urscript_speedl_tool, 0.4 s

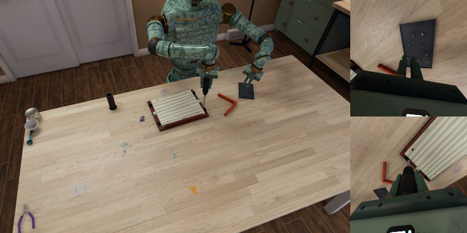R 154 828 964, 0 100 0, -98 0 20, 33. L 433 964 1135, -24 97 6, 84 24 -49, 11. Base. Camera 1030, -1 74 67, 100 1 0

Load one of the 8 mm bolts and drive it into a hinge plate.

speedl(in_tool([0.000, 0.000, 0.000, 0.00, 0.00, 0.00]), a=5) # right
rq_move(255) # right
speedl(in_tool([0.037, 0.039, 0.004, -0.47, 0.22, 0.72]), a=5) # left
rq_move(229) # left
set_base([0.000, 0.000, 0.000])
